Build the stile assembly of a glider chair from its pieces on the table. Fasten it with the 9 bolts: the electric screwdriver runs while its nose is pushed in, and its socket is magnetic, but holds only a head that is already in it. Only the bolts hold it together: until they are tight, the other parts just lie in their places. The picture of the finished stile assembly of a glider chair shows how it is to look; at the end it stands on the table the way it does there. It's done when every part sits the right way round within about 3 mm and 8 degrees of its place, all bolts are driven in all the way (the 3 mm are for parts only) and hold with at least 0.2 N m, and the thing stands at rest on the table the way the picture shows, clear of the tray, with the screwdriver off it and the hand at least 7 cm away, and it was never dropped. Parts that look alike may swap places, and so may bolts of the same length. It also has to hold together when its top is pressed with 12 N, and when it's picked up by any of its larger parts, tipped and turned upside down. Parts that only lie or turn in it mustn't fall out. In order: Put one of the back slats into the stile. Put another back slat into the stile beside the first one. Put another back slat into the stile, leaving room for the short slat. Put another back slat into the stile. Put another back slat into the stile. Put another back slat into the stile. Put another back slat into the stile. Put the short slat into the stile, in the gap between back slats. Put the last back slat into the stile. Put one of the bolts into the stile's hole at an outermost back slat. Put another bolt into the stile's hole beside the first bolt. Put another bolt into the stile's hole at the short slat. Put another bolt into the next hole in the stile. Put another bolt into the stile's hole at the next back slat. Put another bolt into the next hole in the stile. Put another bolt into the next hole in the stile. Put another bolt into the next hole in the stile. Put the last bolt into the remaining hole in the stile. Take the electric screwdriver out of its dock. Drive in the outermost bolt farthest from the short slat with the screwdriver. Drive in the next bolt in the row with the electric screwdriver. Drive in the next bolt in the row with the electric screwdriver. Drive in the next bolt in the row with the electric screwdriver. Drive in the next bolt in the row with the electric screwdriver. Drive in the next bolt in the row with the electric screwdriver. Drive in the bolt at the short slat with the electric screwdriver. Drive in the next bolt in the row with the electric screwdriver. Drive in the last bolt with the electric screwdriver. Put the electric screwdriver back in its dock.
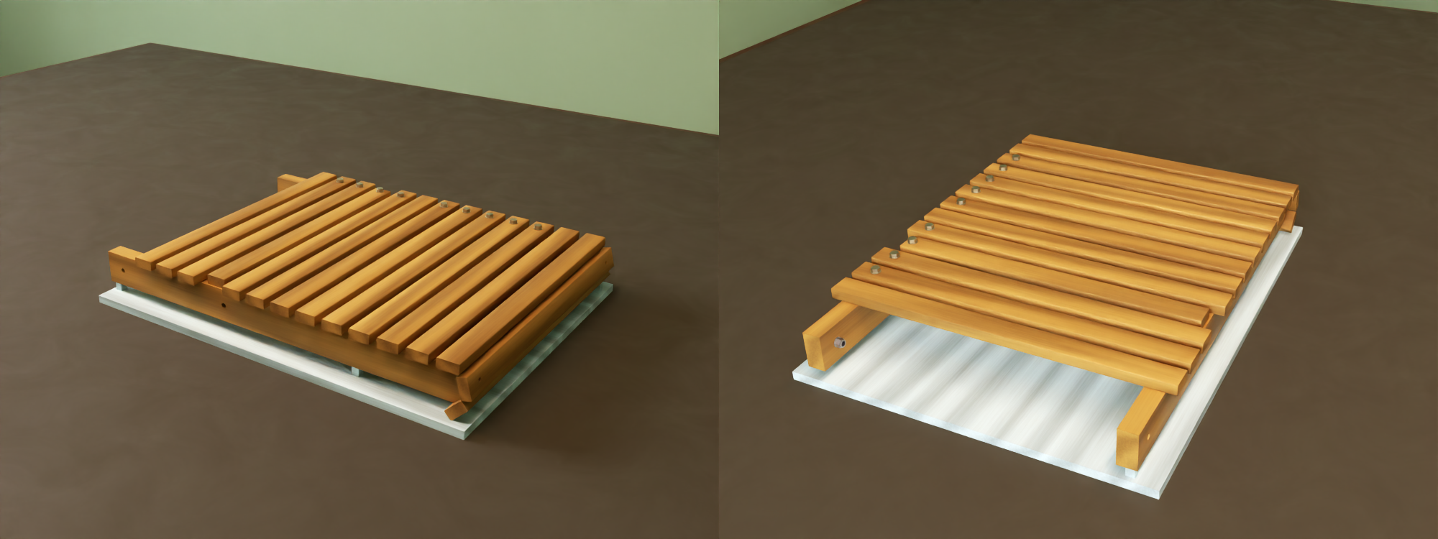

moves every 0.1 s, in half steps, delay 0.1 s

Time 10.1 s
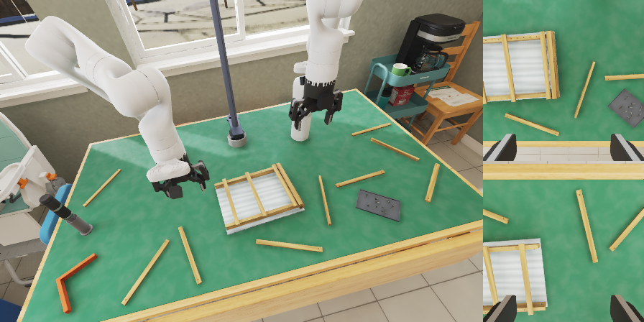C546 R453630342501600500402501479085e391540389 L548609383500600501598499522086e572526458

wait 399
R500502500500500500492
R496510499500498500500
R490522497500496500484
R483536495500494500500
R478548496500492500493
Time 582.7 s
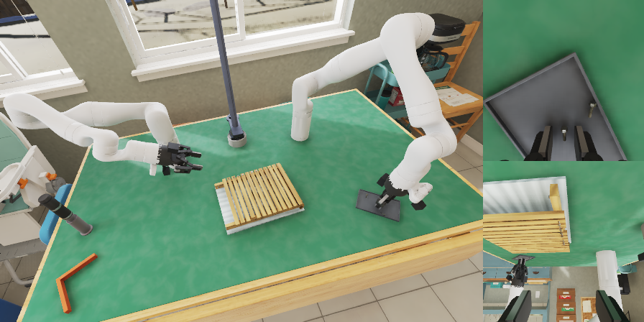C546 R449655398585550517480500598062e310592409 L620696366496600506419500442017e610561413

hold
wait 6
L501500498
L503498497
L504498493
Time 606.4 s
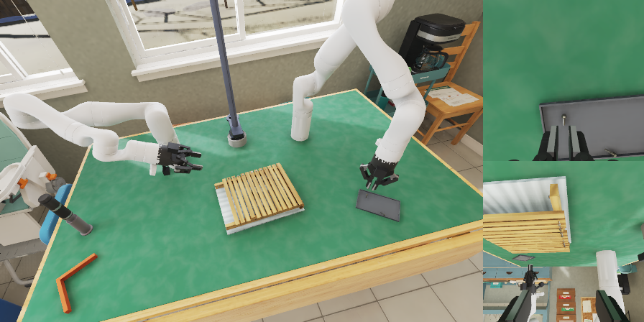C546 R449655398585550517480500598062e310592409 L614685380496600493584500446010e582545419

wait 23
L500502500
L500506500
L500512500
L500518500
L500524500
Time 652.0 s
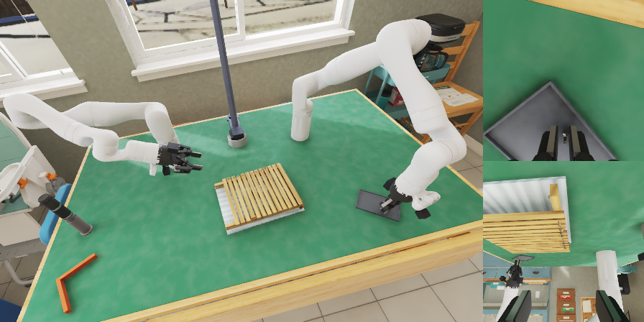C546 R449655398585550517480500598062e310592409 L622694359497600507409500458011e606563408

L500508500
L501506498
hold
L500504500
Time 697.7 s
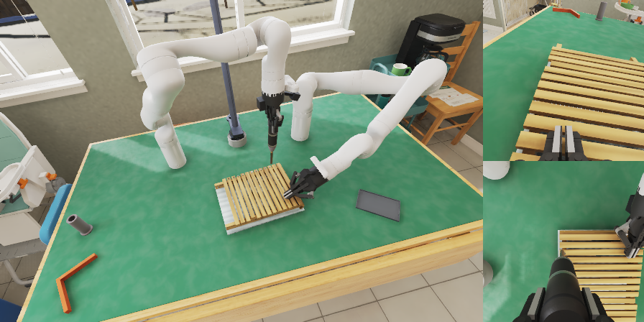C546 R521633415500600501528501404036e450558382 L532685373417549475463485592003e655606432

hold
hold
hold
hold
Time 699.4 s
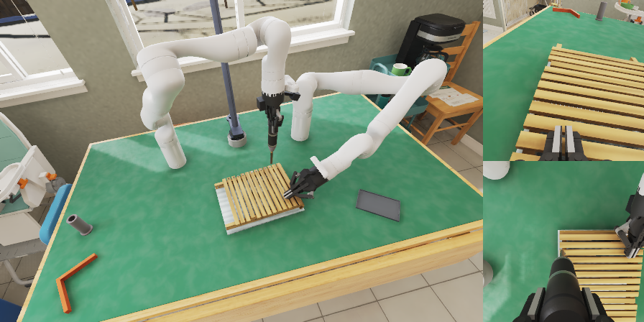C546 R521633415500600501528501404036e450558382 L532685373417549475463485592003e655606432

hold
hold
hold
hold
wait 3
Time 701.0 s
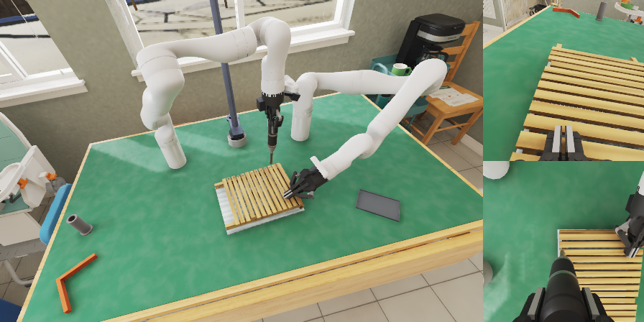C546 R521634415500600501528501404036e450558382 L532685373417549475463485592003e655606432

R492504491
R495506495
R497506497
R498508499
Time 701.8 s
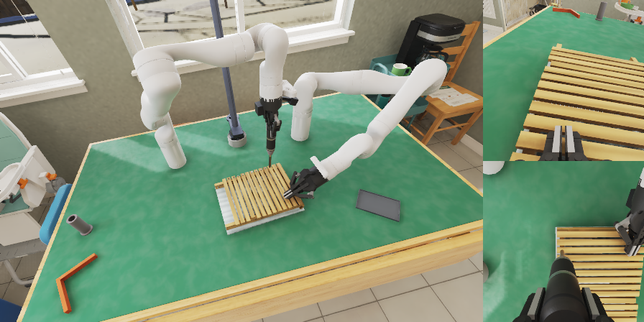C546 R520637413500600501528501404036e448558380 L532685373417549475463485592003e655606432

R500504500
hold
R500504500
R500506500
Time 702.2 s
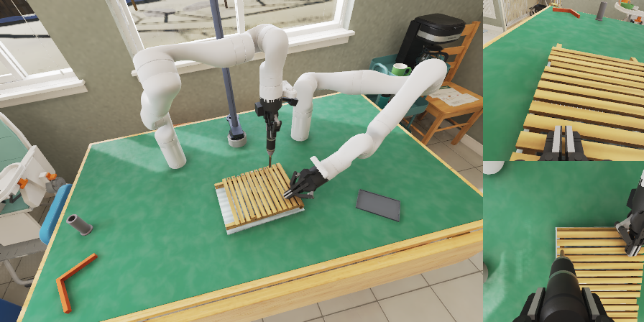C546 R520637413500600501528501404036e448559380 L532685373417549475463485592003e655606432

hold
R500506500
L500500500
R500508500 L502496501
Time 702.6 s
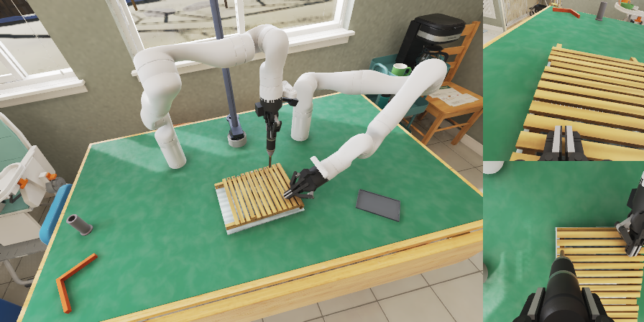C546 R520637413500600501528501404036e448559380 L532685373417549475463485592003e655606432

L496492499
L489488495
L479492494
L477500493
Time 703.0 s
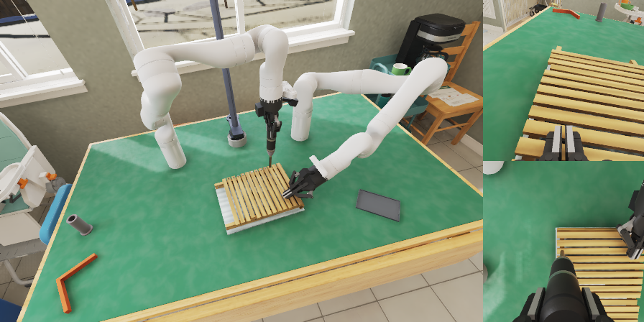C546 R520638413501600501528501404036e448559380 L531683373417549475463485592003e654604431

L481506495
L489510495
L497510497
L498510499
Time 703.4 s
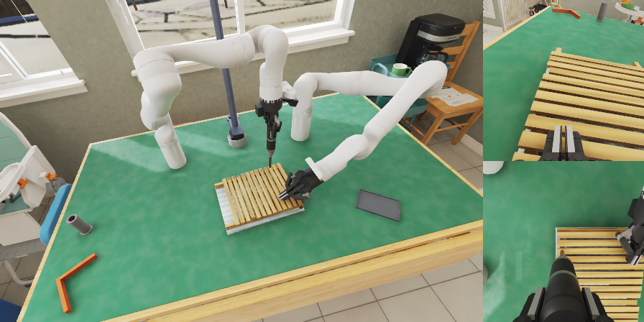C546 R520638413501600501528501404036e448559380 L527684372417550475463484592003e652605427

R498506499 L500506500
hold
R500506500
R500506500
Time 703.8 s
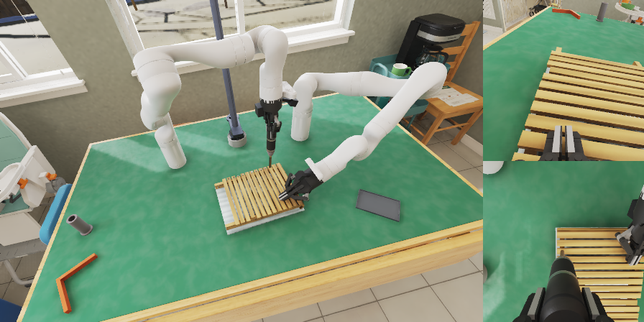C546 R520638413501600501528501404036e448559380 L527685371417549475463485592003e652606427

hold
R498508499
hold
hold
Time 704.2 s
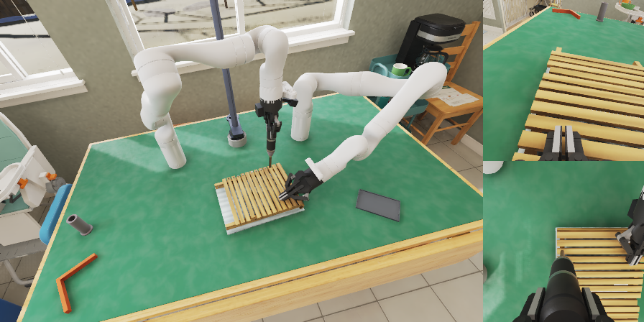C546 R520638413501600501528501404036e448559380 L527685371417549475463485592003e652606427

hold
hold
hold
hold
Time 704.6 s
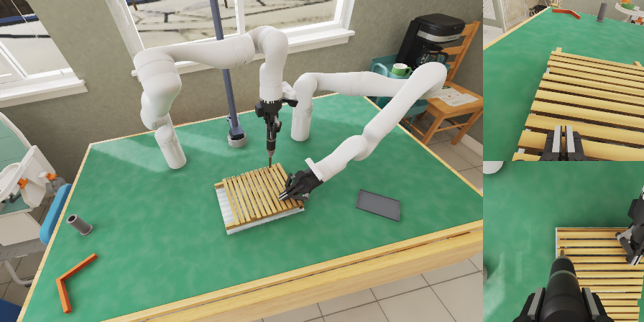C546 R520638413501600501528501404036e448559380 L527685371417549475463485592003e652606427

hold
R498506499
hold
hold
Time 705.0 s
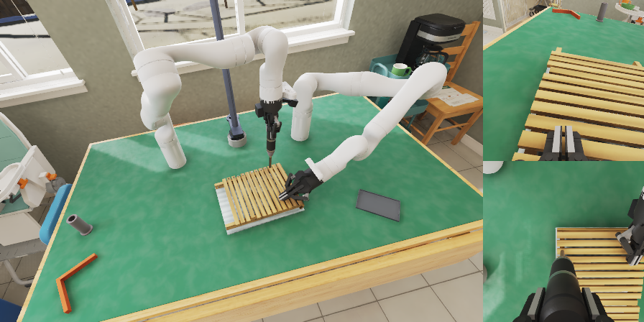C546 R520638413501600501528501404036e448559380 L527685371417549475463485592003e652606427

hold
hold
R500506500
hold
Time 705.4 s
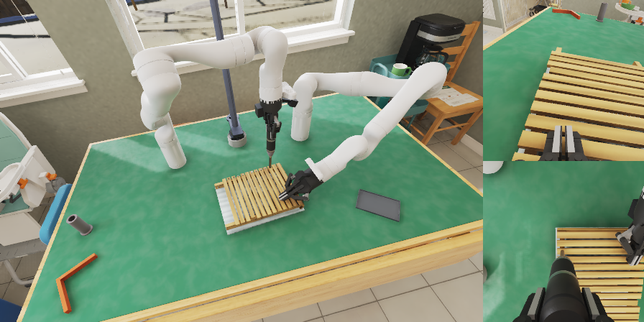C546 R520638413501600501528501404036e448559380 L527685371417549475463485592003e652606427

R498508499
R498508499
hold
hold
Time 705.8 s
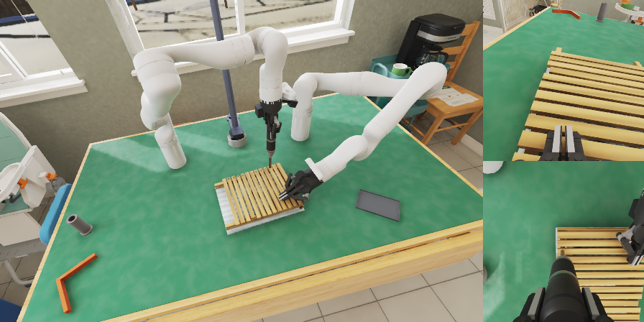C546 R520639413501600501528501404036e448559380 L527685371417549475463485592003e652606427

hold
hold
R499506498
hold
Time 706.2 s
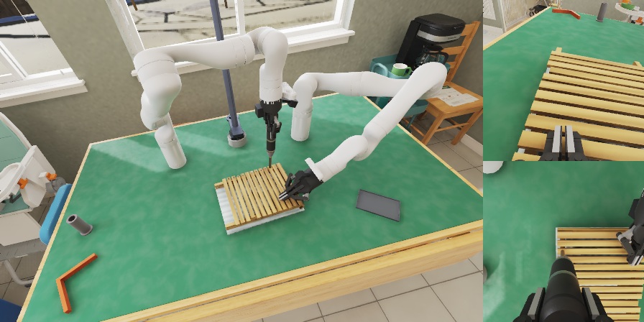C546 R520639414501600501528501404036e448559380 L527685371417549475463485592003e652606427

hold
R501506498
hold
hold
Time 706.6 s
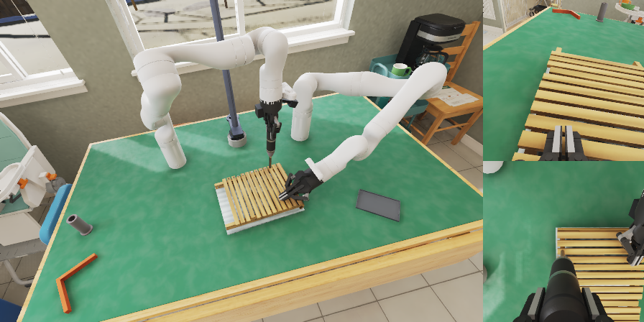C546 R520639413500600501528501404036e448559380 L527685371417549475463485592003e652606427

hold
hold
hold
hold
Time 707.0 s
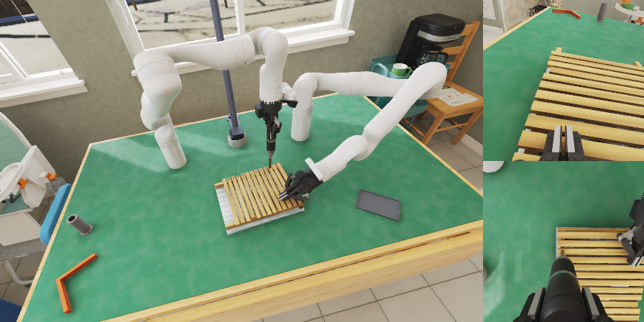C546 R520639413501600501530501404036e448559380 L527685371417549475463485592003e652606427

hold
hold
hold
R501508498
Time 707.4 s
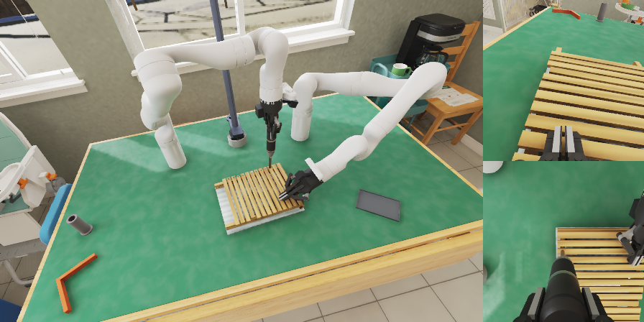C546 R520639413500600501528501404036e448559380 L527685371417549475463485592003e652606427

hold
hold
R499508498
hold
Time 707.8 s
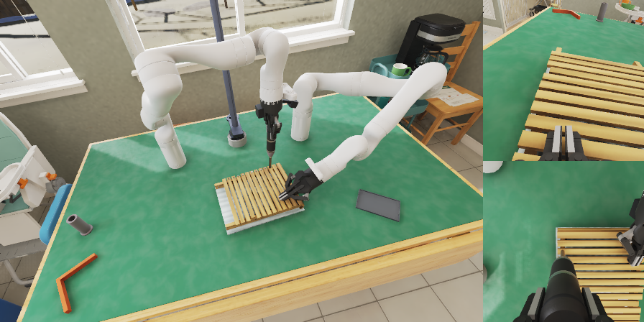C546 R520639413500600501528501404036e449559380 L527685371417549475463485592003e652606427

hold
hold
hold
hold
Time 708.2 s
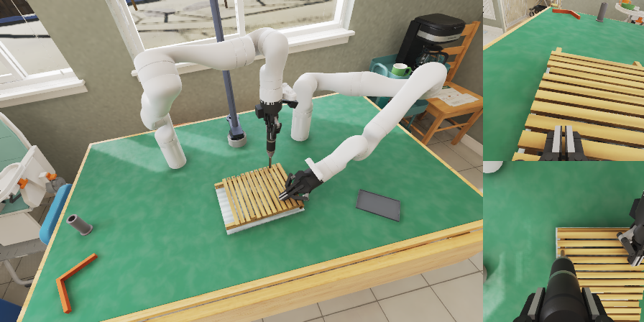C546 R520639413500600501528501404036e448559379 L527685371417549475463485592003e652606427

hold
hold
hold
hold
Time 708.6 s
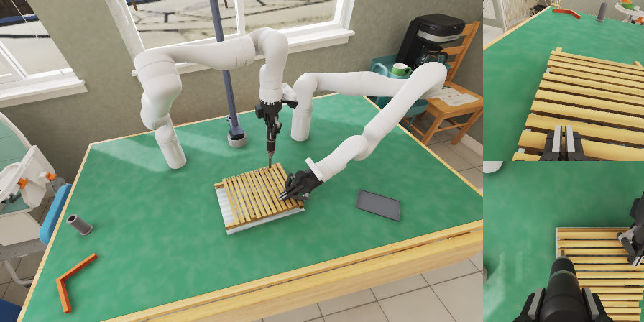C546 R520639413500600501528501404036e448559379 L527685371417549475463485592003e652606427

hold
hold
hold
hold
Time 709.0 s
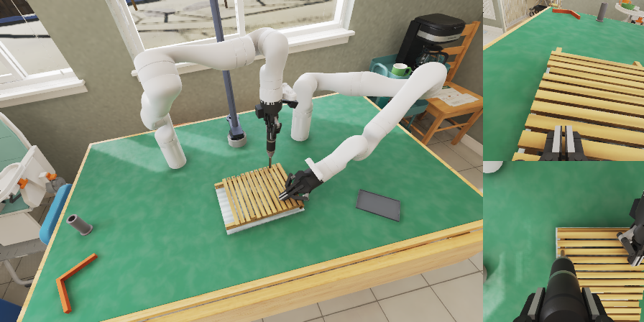C546 R520639413500600501528501404036e448559379 L527685371417549475463485592003e652606427

hold
hold
hold
hold
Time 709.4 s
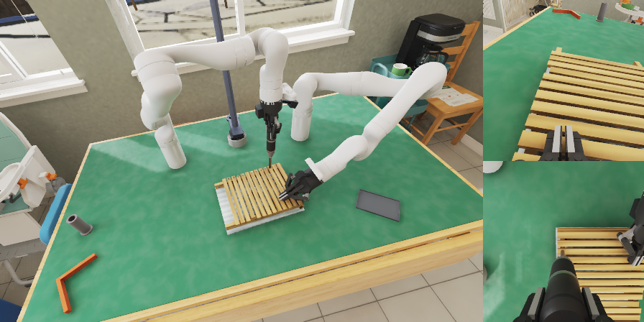C546 R520639413500600501528501404036e448559379 L527685371417549475463485592003e652606427

R500504500
R498502499
R498496499
R499488498 L499506502
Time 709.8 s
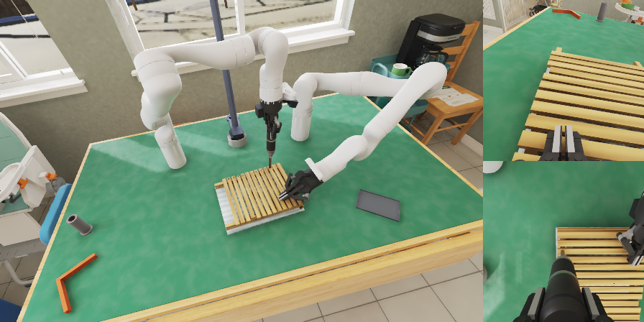C546 R520639414501600501528501404036e448559380 L527685371417549475463485592003e652606427

R497482497
R495476496
R490476497
R485488500
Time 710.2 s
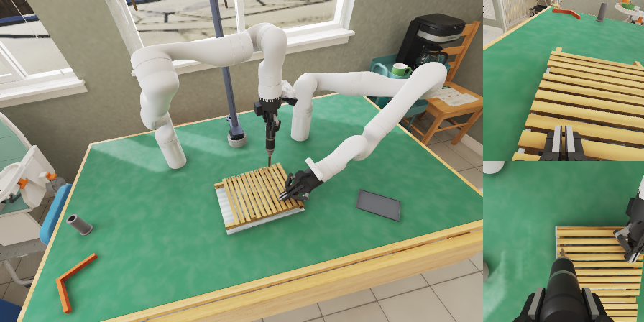C546 R519636413500600501528501404036e447558380 L527685371417549474463485592003e652606427

R482494497
R483500495
R487502496
R490504497
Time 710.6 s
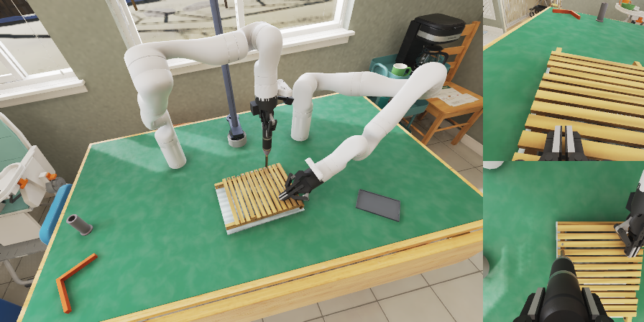C546 R515635412501600501528501404036e444556380 L527685371417549474463485592003e652606427

R496506499
R499506498
R500506500
R502506501
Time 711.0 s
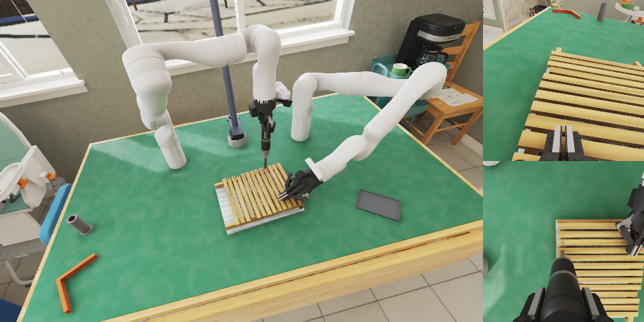C546 R514637412500600501528501404036e443556379 L527685371417549475463485592003e652606427

R502508501
R500508500
R500508500
R500510500
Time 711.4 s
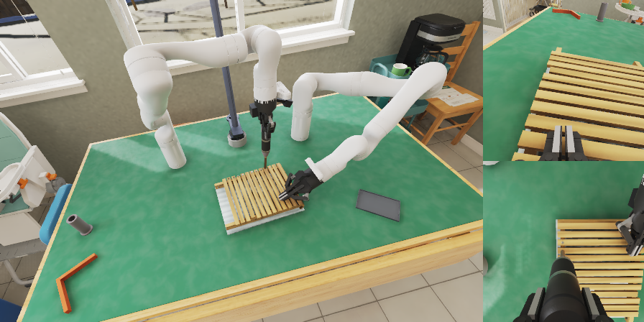C546 R515637412500600501528501404036e443557379 L527685371417549475463485592003e652606427

hold
Re502508492
R500510500
hold
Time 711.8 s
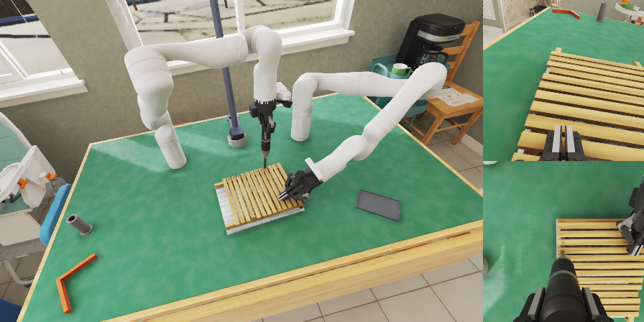C546 R515637412500600501528501404036e444557379 L527685372417549475463485592003e652607427

R501514498 L499504502
R500508500 L499500502
R500508500 L496494501
L488488497
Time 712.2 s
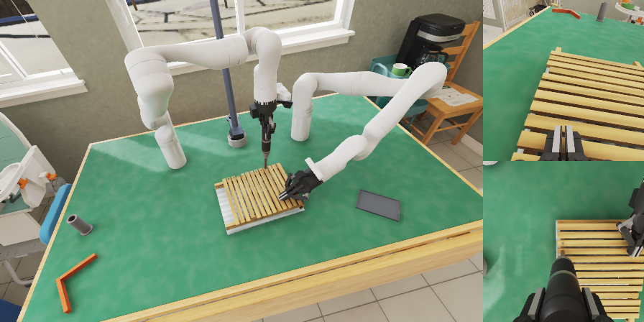C546 R515638412500600501528501404036e444558378 L527685372417549475463485592003e652606427

L481488495
R500510500 L476496491
L479506494
L489512495
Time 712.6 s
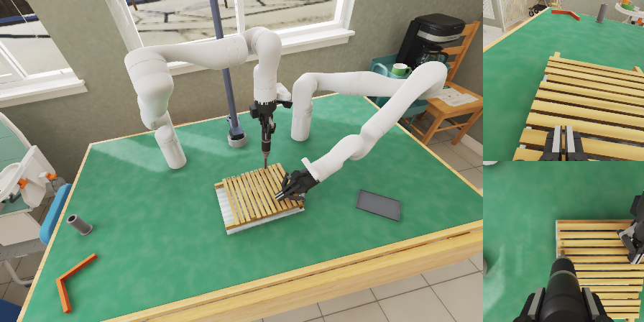C546 R515638412500600501528501404036e444558378 L523683370417550475463485592003e650604423

R498508499 L497512497
L501508498
hold
hold
